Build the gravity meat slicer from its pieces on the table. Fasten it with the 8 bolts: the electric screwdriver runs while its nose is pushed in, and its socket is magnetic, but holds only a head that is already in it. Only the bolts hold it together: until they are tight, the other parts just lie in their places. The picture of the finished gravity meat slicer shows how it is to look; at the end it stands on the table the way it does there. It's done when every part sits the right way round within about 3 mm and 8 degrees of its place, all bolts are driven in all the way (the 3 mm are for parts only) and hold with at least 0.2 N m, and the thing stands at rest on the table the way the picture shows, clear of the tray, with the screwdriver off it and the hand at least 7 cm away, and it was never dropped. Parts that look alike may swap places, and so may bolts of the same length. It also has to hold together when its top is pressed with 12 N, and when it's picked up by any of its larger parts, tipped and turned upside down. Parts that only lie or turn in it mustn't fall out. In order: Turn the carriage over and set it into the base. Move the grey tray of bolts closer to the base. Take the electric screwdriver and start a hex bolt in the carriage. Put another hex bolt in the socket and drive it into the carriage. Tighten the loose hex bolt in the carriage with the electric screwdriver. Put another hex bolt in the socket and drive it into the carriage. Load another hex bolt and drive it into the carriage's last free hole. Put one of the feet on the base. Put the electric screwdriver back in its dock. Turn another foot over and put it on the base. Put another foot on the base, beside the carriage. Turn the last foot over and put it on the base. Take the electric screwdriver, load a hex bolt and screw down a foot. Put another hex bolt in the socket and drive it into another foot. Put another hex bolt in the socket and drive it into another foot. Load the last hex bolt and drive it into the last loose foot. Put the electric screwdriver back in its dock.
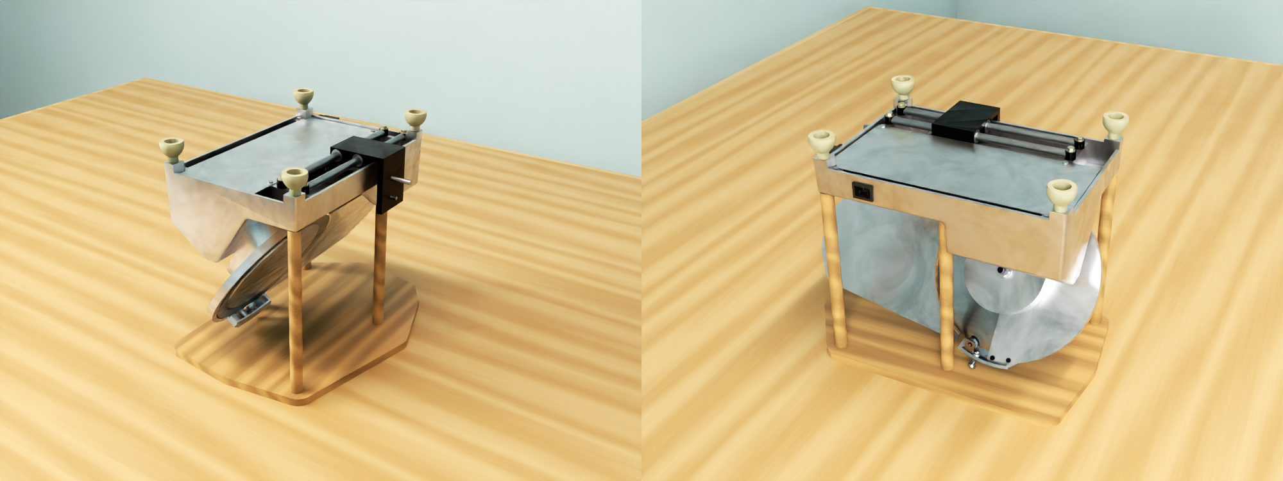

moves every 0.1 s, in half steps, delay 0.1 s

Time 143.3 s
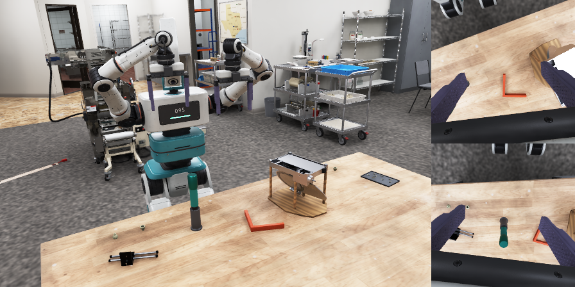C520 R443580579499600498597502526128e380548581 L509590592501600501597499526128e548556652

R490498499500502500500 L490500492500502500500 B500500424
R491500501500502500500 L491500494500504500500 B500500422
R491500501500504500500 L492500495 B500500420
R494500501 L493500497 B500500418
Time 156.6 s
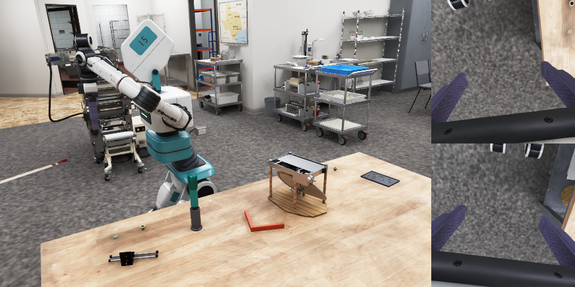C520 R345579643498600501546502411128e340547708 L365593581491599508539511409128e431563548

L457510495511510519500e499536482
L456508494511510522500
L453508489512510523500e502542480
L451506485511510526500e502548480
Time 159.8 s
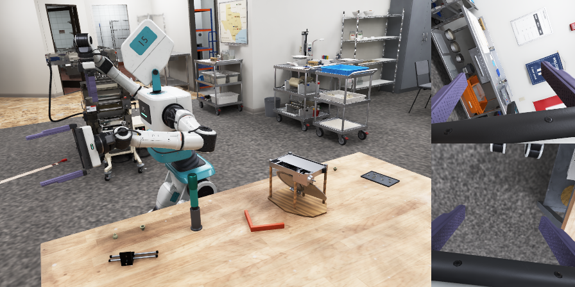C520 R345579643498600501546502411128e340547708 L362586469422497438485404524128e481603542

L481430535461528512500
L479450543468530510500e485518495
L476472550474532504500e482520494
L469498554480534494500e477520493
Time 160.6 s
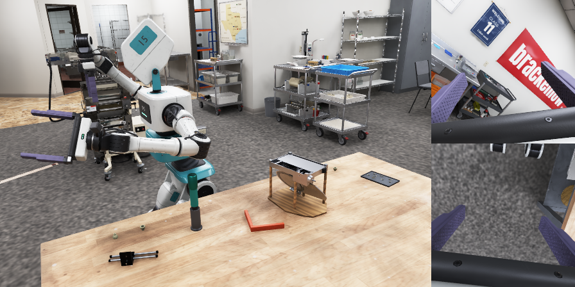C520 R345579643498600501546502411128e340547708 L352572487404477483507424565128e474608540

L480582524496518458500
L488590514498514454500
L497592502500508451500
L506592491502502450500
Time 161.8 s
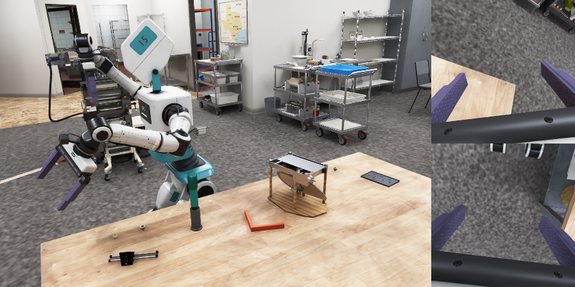C520 R345579643498600501546502411128e340547708 L361621482431571490437447556128e456602536

L573508463500468465500
L574500467499468468500
L573494470498468471500
L567488476498468473500
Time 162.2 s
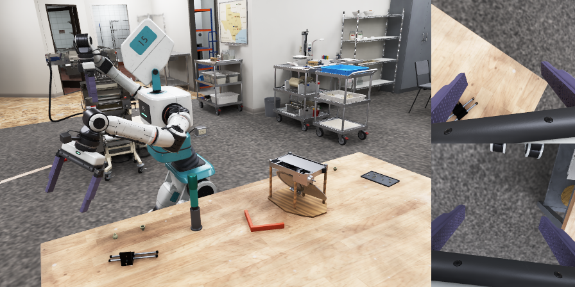C520 R345579643498600501546502411128e340547708 L377624474457588478413467538128e452597536

L565484479498470478500
L561482484497472480500
L555482487499474482500
L546482491498476485500
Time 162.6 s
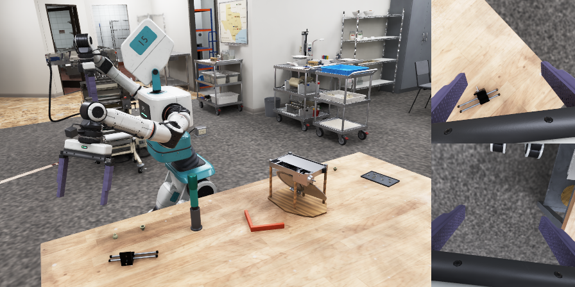C520 R345579643498600501546502411128e340547708 L394620468483594469402487513128e450593536

L541482494497480488500
L536484494498484489500
L528488497499486491500
L521492499499490494500
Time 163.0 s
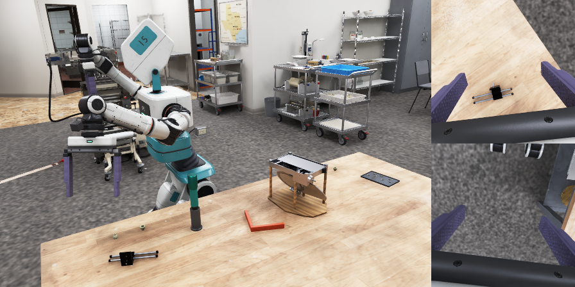C520 R345579643498600501546502411128e340547708 L402617467496594466400495499128e449590536

L512494500498494497500
L506496499499496498500
hold
hold
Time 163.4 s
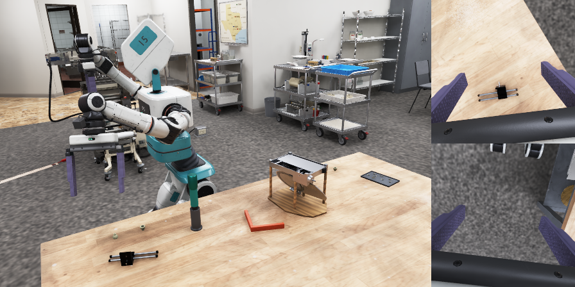C520 R345579643498600501546502411128e340547708 L406615467502594465400499492128e448590536

hold
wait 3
L499506503500500500497
L501516506
L503530512500500500488e529514498
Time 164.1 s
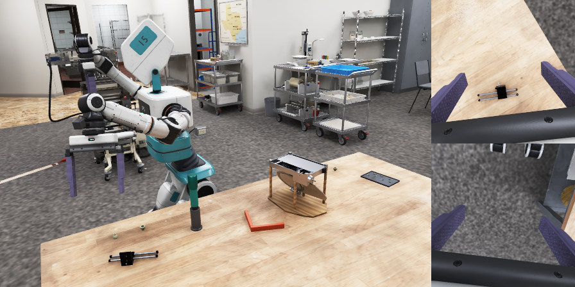C520 R345579643498600501546502411128e340547708 L406616467502594465400499492128e449590536

L506548522
L510566532500500500482
L508580537
L511588540503500501487
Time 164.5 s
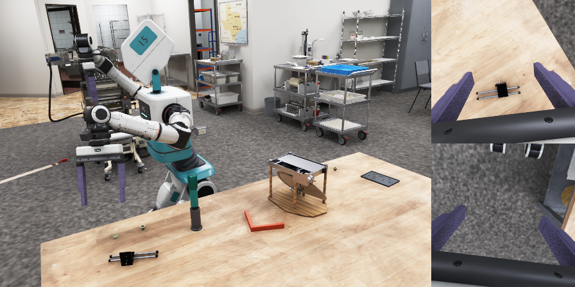C520 R345579643498600501546502411128e340547708 L407628472503593464400500492103e458595536

L512592539
L513592537502500499488
L511592538
L510590536501502502491
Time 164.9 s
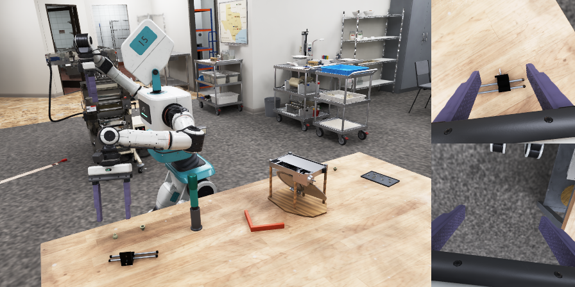C520 R345579643498600501546502411128e340547708 L409646480503594465400500492078e470601538

L510586532
L509578523503500501496
L505568511
L504552502
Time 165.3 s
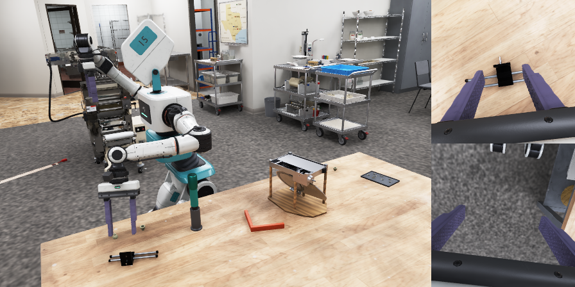C520 R345579643498600501546502411128e340547708 L412666487502594465400500492065e478602540

L502534496
L501518495
hold
hold
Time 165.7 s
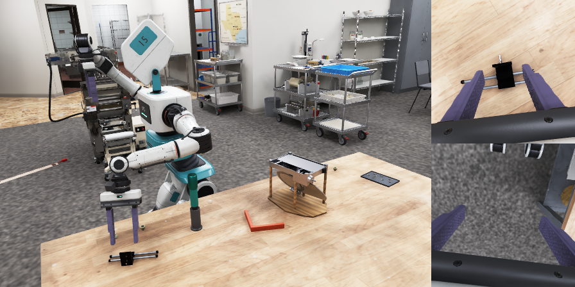C520 R345579643498600501546502411128e340547708 L412673486502594466400500492065e478603540

hold
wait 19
L500504500500500500496
L501510497
L502520492500498500489
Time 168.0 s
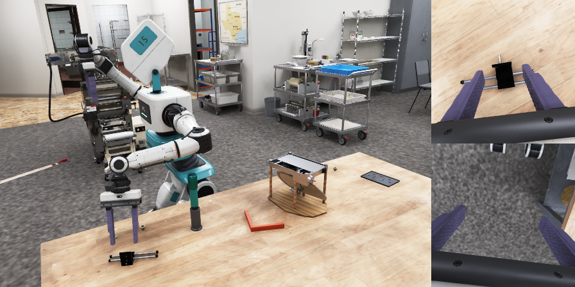C520 R345579643498600501546502411128e340547708 L412673486502594466400499492065e478603540

L502534487499496498500
L502540485499496498494
L502538487
L501530490
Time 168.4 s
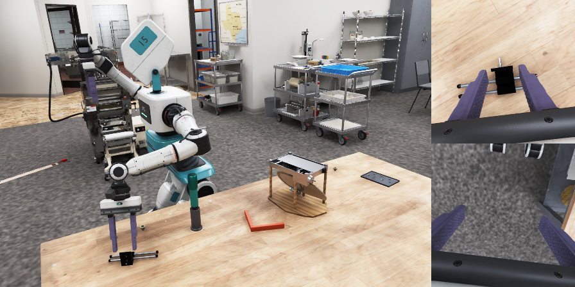C520 R345579643498600501546502411128e340547708 L412679484504594465400500490053e475604540

L501518495
L502508496
L501504497
hold
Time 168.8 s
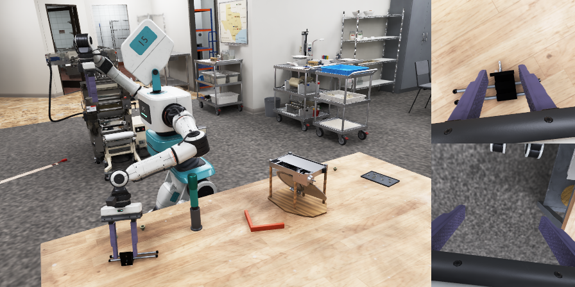C520 R345579643498600501546502411128e340547708 L413684482504594465401500490053e474605539

hold
L500500500500500500460
L501500502500500500460
L500500500500500500460
L500500500500500500460
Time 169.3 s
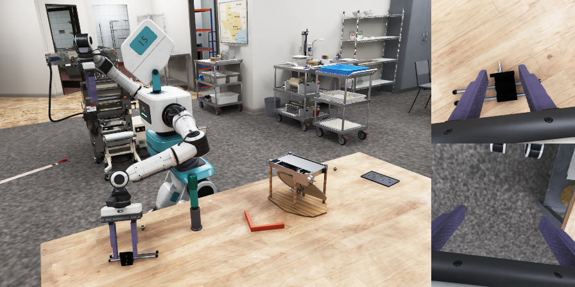C520 R345579643498600501546502411128e340547708 L413684482504594465401500490049e474605539

L500500500500500500490
L500500500500500500490
L500500500500500500490
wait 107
R498502497497498499500
R495506491495496499500
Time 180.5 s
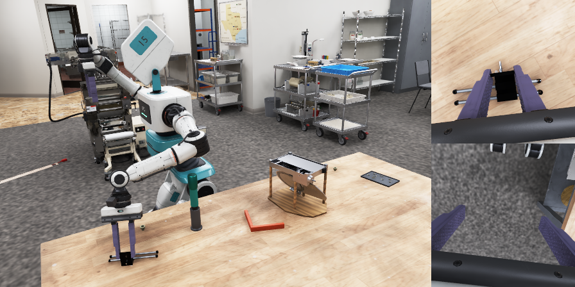C520 R345579643498600501546502411128e340547708 L413684482504594465401500490037e474605539

R493508488495494499500
R492510484492492498500
R491512477486490497500
R487512475485488498500
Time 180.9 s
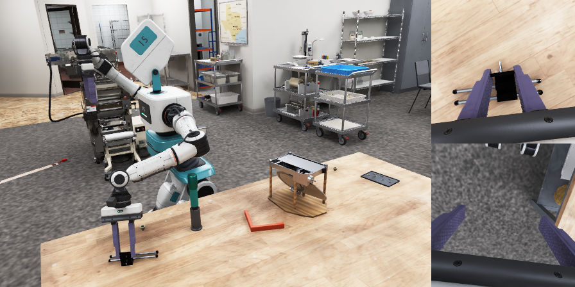C520 R343581639500600495551496414128e338549709 L413684482504594465401500490037e474605539

R484514470483486499500
R484516465478484499500
R480516463476482498500
R476514461474480499500
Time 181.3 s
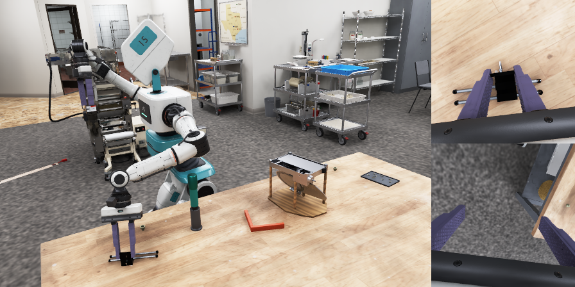C520 R340585632503598481560483422128e334554711 L413684482504594465401500490037e474605539

R476512456471480502500
R472510454467480504500
R469508453464480506500
R466506455460480508500
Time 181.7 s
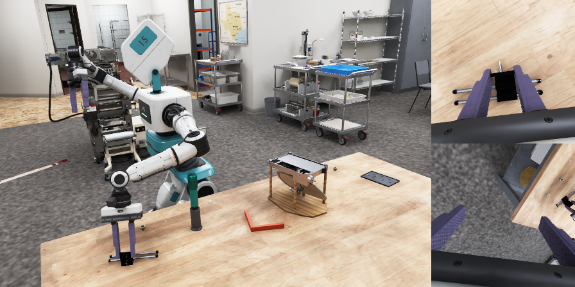C520 R334588623506591460572468438128e328561714 L413684482504594465401500490037e474605539

R463500455458480512500
R458494458458480516500
R453488461456482520500
R449482466452484525500
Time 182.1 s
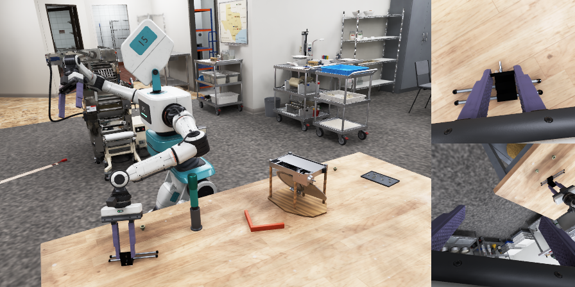C520 R325587613506575434584461462128e322573721 L413684482504594465401500490037e474605539

R445476475450486530500
R443472483451488535500
R440466494452492541500e495568545
R439460507453498545500 Le500496500
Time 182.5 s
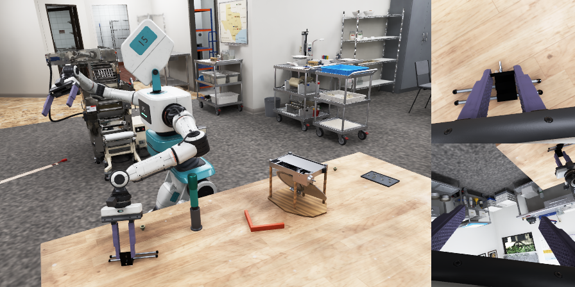C520 R313582607500547412595473485128e319586730 L413684482504594465401500490037e474605539

R439456519452502552500e504566553
R443452533454504559500
R449452547456508562500
R459446560459512567500
